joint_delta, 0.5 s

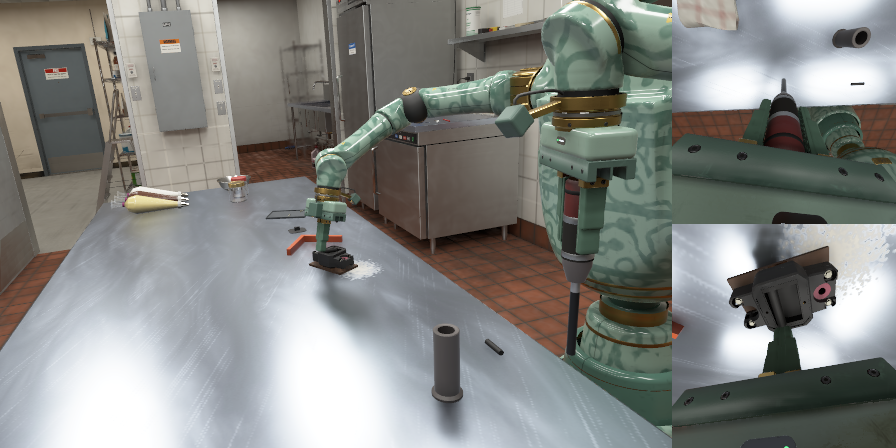R joints 96 61 -115 76 -92 54 150, 561 -442 62, 25 14 -96, -43 90 2, 0. L joints 103 63 -78 108 144 -130 -102, 459 321 292, 1 0 -100, -28 -96 0, 34. Torso joints 293. Base. Camera 853 741 480, -26 -92 -28, -95 30 -8

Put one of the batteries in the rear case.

R500503500503499499501500 L501500500500502499501490
